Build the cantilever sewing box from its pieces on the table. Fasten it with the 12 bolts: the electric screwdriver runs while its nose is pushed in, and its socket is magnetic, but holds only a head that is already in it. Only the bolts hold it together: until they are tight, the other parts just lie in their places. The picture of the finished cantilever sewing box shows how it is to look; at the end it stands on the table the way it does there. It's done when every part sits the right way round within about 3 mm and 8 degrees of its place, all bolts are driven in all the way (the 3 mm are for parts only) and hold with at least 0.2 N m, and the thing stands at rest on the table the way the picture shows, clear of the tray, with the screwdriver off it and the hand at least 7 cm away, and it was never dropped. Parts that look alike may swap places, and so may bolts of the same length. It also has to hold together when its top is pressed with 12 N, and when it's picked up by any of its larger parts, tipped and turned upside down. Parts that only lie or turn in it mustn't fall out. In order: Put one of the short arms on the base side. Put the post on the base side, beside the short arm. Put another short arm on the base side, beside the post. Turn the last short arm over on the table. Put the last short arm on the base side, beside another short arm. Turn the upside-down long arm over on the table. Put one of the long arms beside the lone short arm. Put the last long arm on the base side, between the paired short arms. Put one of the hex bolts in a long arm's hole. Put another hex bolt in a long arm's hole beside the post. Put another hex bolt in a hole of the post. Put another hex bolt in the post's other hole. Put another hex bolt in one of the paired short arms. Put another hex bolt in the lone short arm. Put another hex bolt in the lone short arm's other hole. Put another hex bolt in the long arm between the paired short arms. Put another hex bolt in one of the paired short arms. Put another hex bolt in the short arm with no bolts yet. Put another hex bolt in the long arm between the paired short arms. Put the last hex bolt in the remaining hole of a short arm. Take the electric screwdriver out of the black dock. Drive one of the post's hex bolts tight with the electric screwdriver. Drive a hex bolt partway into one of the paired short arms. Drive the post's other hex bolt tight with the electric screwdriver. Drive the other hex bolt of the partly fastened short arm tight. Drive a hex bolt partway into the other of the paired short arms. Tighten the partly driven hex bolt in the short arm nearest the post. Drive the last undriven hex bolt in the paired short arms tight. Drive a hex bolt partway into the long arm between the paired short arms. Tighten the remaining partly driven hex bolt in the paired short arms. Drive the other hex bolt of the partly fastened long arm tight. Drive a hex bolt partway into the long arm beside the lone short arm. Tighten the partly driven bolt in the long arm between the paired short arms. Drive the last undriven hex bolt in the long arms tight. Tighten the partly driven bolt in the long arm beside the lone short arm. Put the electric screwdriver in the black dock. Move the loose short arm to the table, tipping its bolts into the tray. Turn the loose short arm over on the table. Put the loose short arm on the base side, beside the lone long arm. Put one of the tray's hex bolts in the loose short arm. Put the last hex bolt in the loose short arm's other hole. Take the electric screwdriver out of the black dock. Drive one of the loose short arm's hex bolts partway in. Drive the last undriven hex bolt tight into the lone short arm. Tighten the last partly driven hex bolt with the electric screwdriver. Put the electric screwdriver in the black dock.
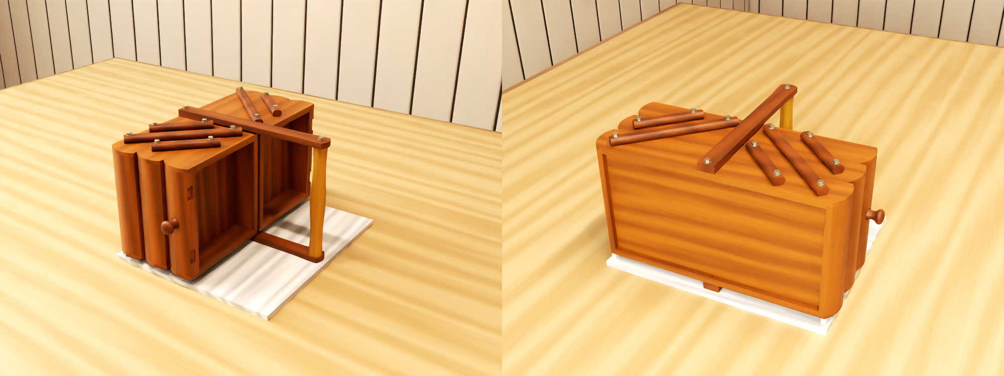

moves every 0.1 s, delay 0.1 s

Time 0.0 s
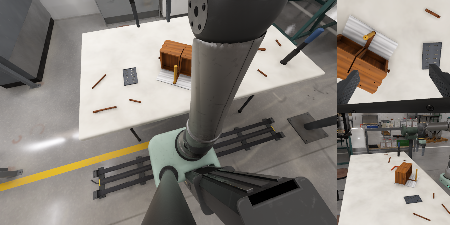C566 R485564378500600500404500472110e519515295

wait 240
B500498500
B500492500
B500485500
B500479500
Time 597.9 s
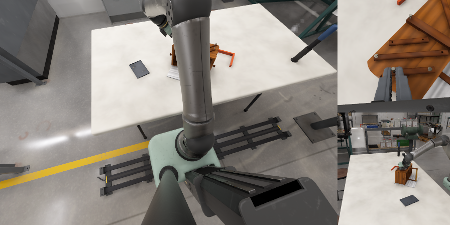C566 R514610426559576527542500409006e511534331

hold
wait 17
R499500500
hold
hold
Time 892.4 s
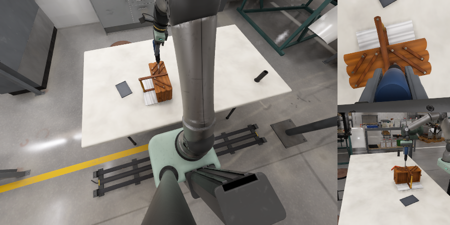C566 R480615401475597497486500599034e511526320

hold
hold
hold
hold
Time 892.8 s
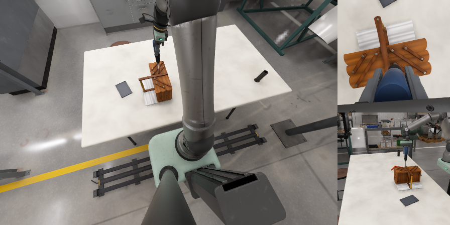C566 R480615401475597497486500599034e511526320

hold
hold
hold
hold
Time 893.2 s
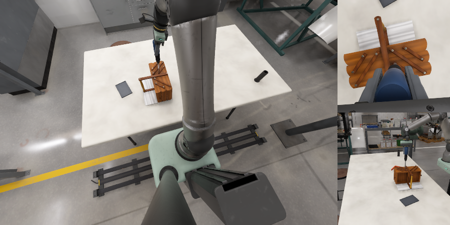C566 R480615401475597497486500599034e511526320

hold
hold
hold
hold
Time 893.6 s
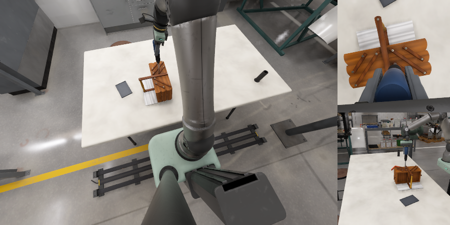C566 R480615401475597497486500599034e511526320

hold
hold
hold
hold
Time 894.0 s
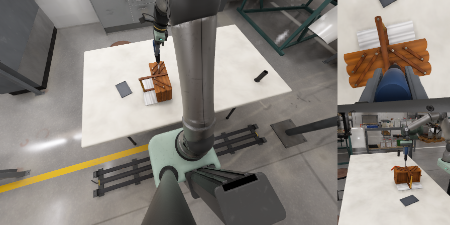C566 R480615401475597497486500599034e511526320

hold
hold
hold
hold
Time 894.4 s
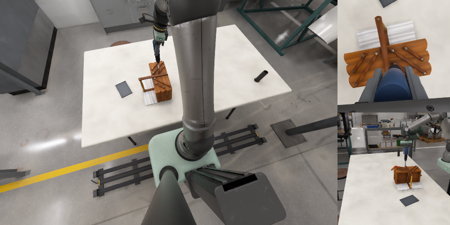C566 R480615401475597497486500599034e511526320

hold
hold
hold
hold
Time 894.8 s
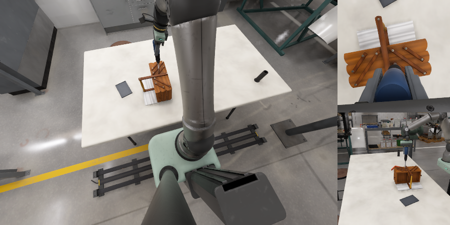C566 R480615401475597497486500599034e511526320

hold
hold
hold
hold
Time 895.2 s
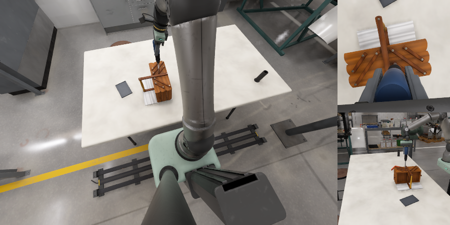C566 R480615401475597497486500599034e511526320

hold
hold
hold
hold
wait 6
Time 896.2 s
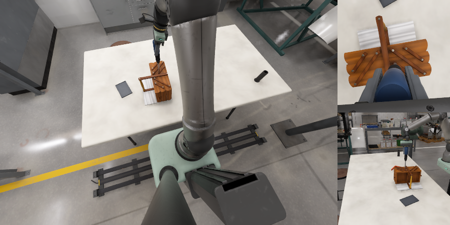C566 R480615401475597497486500599034e511526320

hold
hold
hold
hold
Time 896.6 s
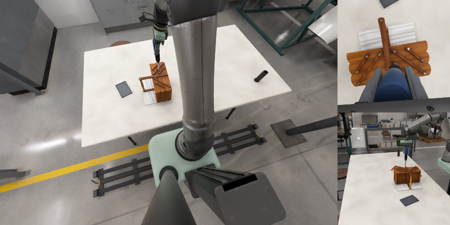C566 R480614401474597496486500599034e511526320

hold
hold
hold
hold
hold
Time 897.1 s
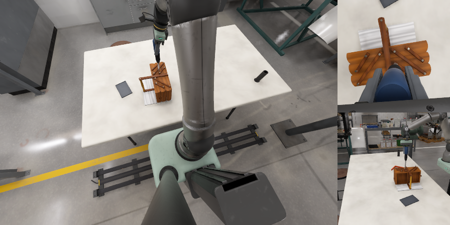C566 R480615401474597496486500599034e511526320

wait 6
R500500500
hold
R500501500
R501501500
R501501500
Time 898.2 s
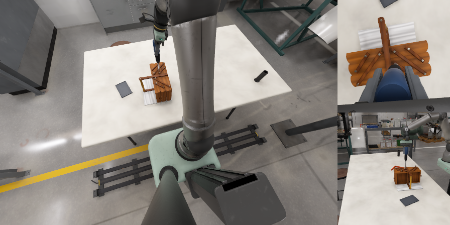C566 R481615401474597496486500599034e511527320

hold
R500501500
hold
R500501500
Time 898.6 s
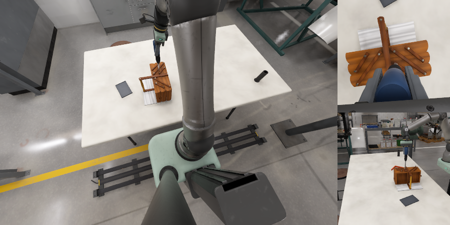C566 R481616401474597496486500599034e511527321

hold
R500500500
R500500500
R500500500
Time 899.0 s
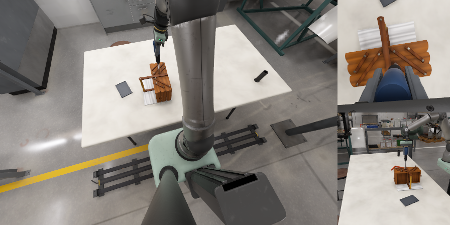C566 R480617402474597496486500599034e511527321

R500501500
hold
R501500501
R501500501
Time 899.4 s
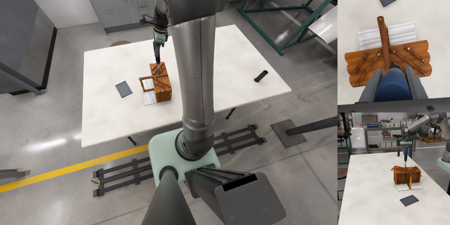C566 R481617402474597496486500599034e511527321

R501501501
hold
R500502501
hold
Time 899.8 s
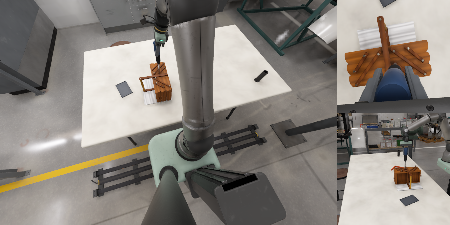C566 R481617402474597496486500599034e511527322

hold
R501502500
hold
hold
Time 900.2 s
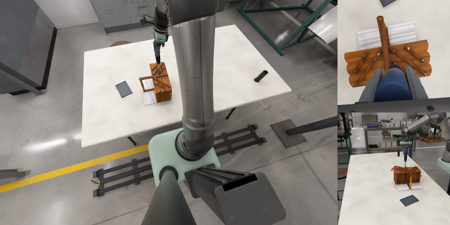C566 R481617402474596496486500599034e511527322

hold
hold
hold
hold
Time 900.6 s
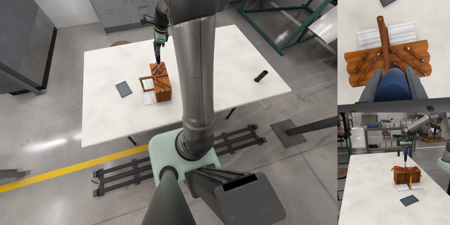C566 R481617402474596496486500599034e511527322

hold
hold
hold
hold
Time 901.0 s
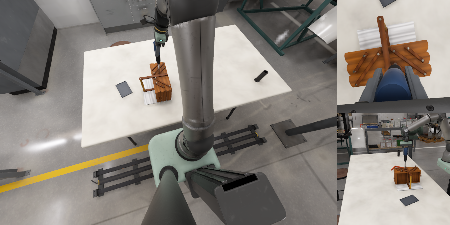C566 R481617402474596496486500599034e511527322

hold
hold
hold
hold
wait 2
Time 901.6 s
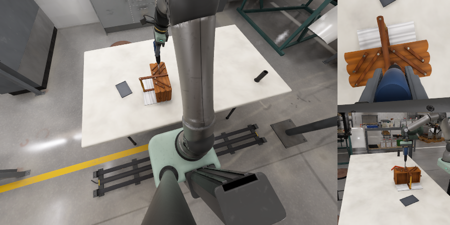C566 R481617402474596496486500599034e511527322

hold
hold
hold
hold
